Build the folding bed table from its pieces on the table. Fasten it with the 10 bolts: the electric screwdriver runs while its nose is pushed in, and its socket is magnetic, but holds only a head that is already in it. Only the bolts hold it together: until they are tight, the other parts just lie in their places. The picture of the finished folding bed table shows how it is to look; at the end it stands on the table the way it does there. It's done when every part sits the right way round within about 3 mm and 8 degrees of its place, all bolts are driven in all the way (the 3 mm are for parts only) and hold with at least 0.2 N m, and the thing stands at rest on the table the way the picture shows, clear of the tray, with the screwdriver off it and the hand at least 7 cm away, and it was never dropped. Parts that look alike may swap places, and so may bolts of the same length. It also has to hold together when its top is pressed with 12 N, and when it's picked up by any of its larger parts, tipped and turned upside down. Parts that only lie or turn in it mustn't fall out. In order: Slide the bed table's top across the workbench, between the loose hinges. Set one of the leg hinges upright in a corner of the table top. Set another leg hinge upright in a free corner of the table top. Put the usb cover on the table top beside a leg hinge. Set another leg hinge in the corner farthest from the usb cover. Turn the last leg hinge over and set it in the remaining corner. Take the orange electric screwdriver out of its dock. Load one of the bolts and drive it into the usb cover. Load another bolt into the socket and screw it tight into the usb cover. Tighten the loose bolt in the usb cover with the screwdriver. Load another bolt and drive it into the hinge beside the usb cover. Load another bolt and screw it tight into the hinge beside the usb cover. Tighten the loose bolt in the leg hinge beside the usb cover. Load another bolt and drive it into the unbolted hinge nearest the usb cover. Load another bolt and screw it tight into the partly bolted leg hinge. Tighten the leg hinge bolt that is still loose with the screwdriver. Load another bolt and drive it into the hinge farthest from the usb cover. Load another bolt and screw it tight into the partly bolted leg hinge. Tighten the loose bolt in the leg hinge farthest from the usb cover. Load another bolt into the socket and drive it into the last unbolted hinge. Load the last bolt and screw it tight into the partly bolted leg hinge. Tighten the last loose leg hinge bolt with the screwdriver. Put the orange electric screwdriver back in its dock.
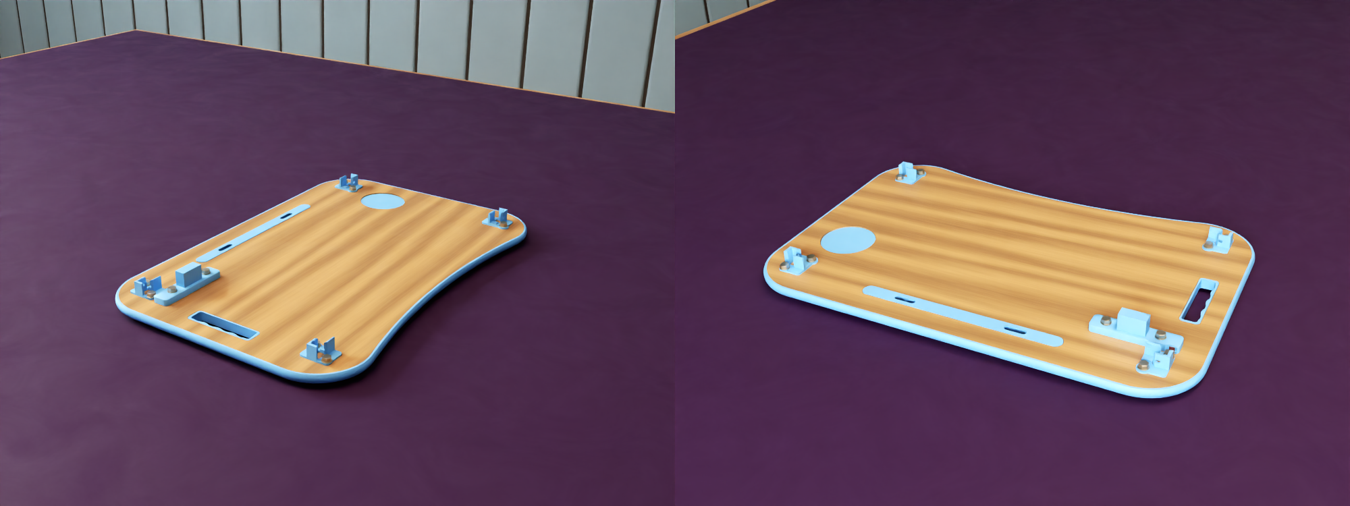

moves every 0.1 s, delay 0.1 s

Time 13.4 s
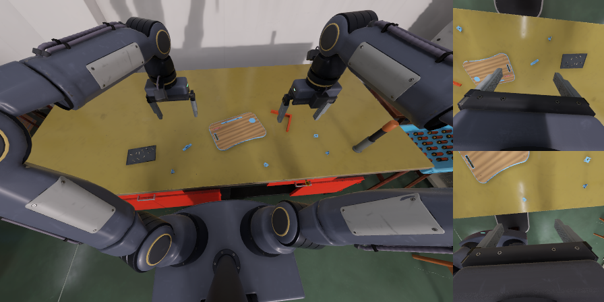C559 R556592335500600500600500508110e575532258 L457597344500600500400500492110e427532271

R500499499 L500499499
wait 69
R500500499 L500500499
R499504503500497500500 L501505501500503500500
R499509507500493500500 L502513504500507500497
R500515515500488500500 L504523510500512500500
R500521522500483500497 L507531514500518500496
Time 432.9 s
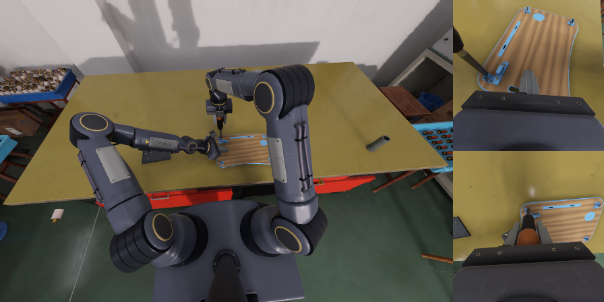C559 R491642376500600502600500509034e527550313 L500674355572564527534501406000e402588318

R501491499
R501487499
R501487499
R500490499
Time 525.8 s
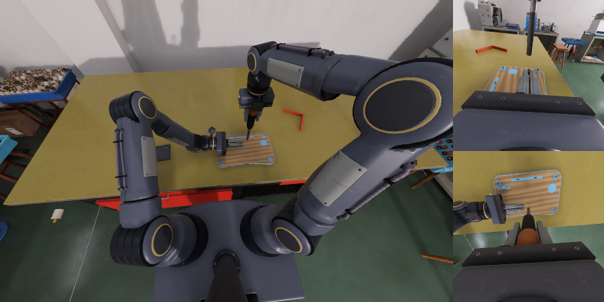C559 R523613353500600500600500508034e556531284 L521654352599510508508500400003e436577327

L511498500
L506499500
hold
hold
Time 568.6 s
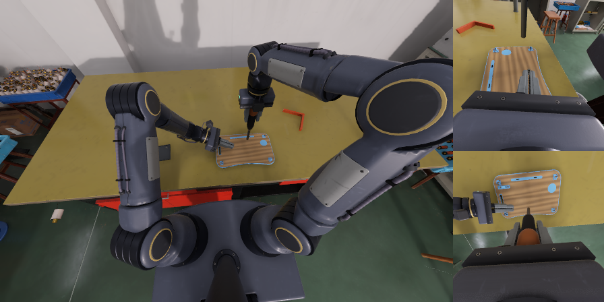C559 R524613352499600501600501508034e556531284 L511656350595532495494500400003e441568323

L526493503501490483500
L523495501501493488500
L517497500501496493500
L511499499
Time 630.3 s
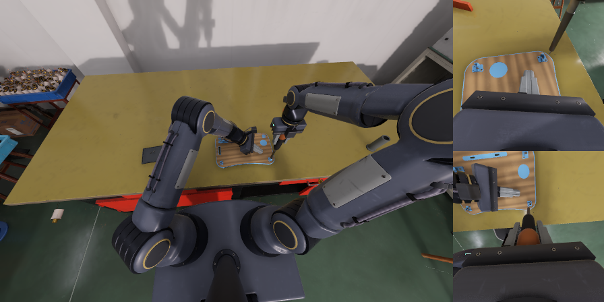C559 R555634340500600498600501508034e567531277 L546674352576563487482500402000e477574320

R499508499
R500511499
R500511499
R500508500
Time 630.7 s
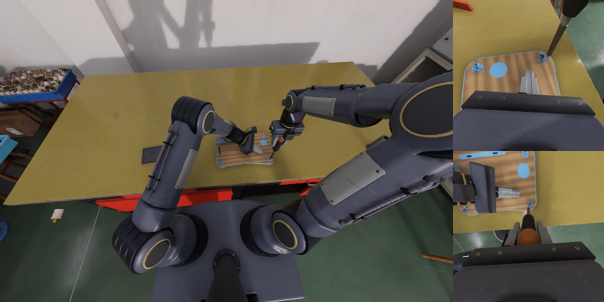C559 R555639340500600498600501508034e566532280 L546674352576563487482500402000e477574319

R499504500e495499505
R499502499
R499500499
hold
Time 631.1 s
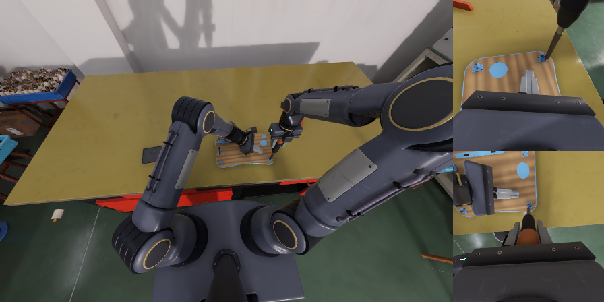C559 R555641340500600498600501508034e565532282 L546675352576563487482500402000e477574320

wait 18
R499500500
R498501500
R498501499
R499501498
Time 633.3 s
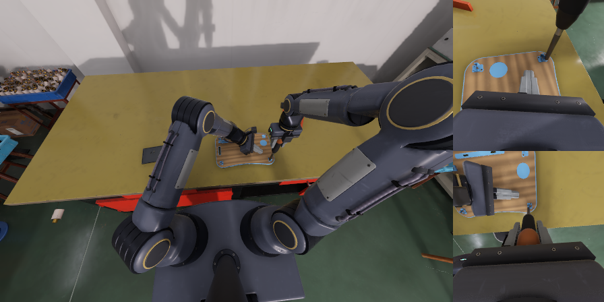C559 R555642341500600498600501508034e564532283 L546675352576563487482500402000e477574320

R499501498
hold
R500500498
hold
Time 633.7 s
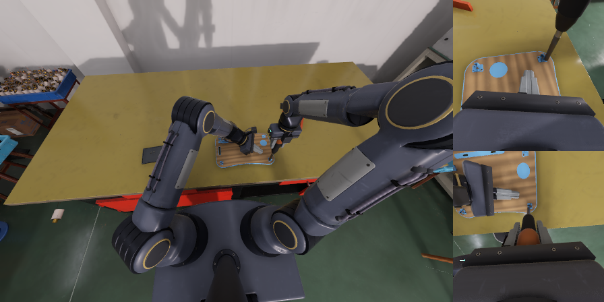C559 R555643340500600499600500508034e564532283 L546675352576563487482500402000e478574320

R501500499
hold
R500500500
R499500500
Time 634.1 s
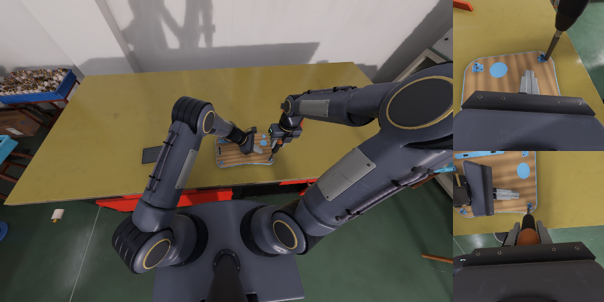C559 R555643341499600498600501508034e565532283 L546675352576563487482500402000e478574320

R498500500
hold
R499500499
hold
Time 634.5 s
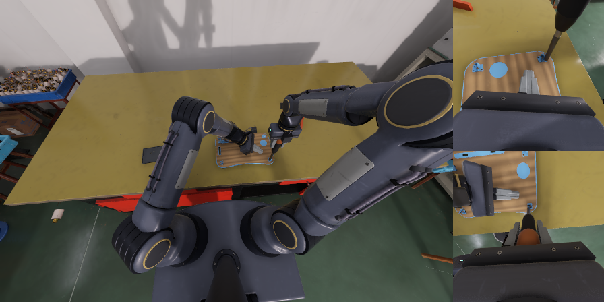C559 R555643341500600498600500508034e564532283 L546675352576563487482500402000e478574320

hold
R500501499
R500502499
R499503499
R499503499
hold
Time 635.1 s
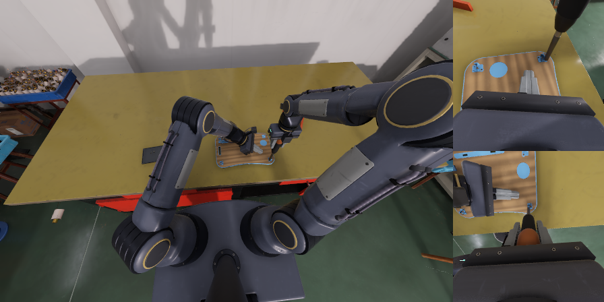C559 R555643341500600498600501508034e564532284 L546675352576563487483500402000e478574320

hold
hold
hold
hold
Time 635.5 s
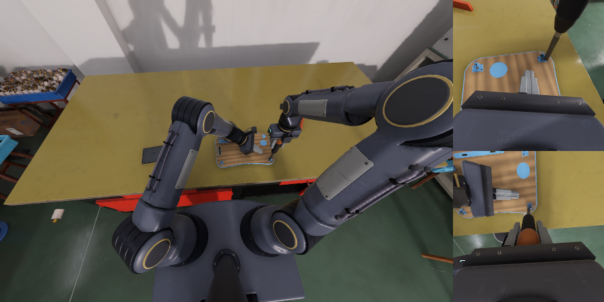C559 R555643341500600498600500508034e564532284 L546675352576563487483500402000e478574320

hold
hold
hold
hold
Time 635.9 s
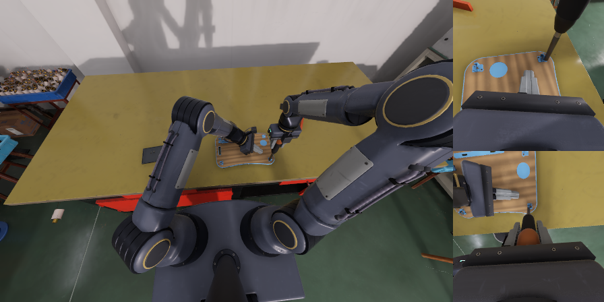C559 R555643341500600498600501508034e564532284 L546675352576563487482500402000e478574320

hold
hold
hold
hold
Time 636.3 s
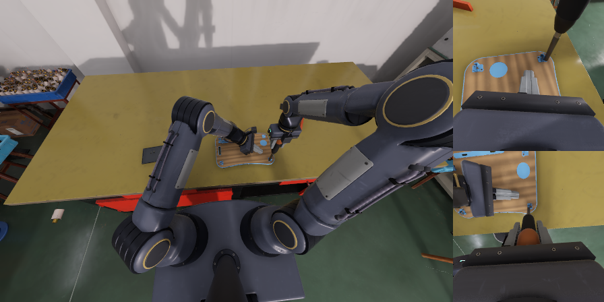C559 R555643341500600498600501508034e564532284 L546675352576563487482500402000e478574320

hold
hold
hold
hold
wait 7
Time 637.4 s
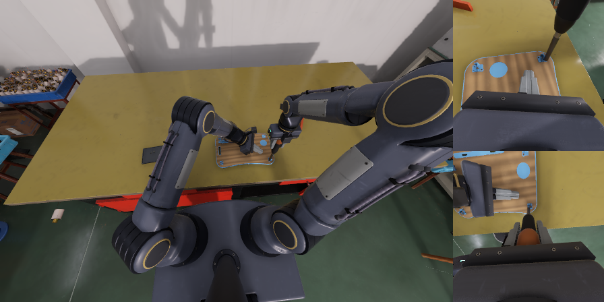C559 R555643341500600498600501508034e564532284 L546675352576563487483500402000e478574320

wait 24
R500499499
R500495499
R499492499
R499488499
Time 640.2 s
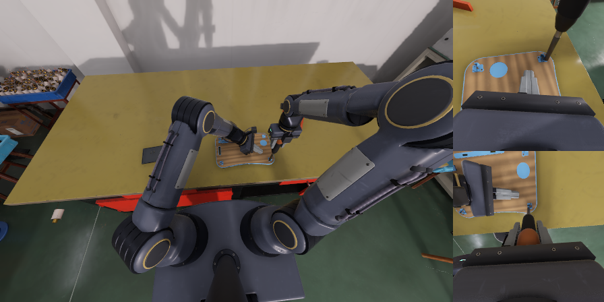C559 R555642340499600498600501508034e565532282 L546675352576563487482500402000e477574319

R499487499
R500490499 L499504498500500501506
R500493500 L499501498
L498497498500500501508
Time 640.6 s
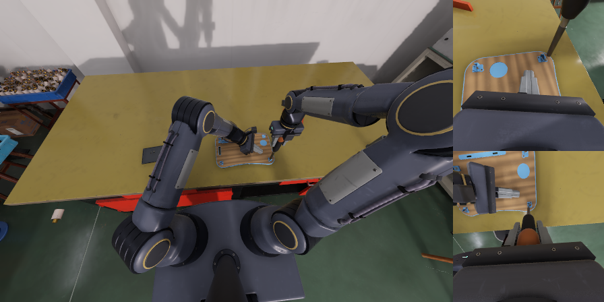C559 R555638340500600498600501508034e566532280 L546675352576564487483500402002e478574319

R498495499 L495491498500500501500
R498491499 L491483498501500501503
R493485501 L482480499501499503500e496480489
R487480503 L472481499500498505500
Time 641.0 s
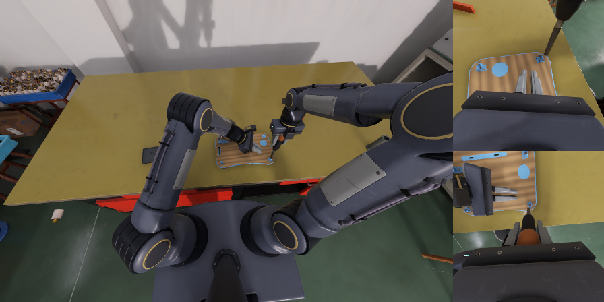C559 R554634341499600498600501508034e566531278 L541669351574566488483500401008e476568316

R477475508501500500500 L462484499501498506500
R467472512 L453488498501499508500
R459472515 L448491499501499509500
R455472516501500500500 L446493501501498509500e487482490
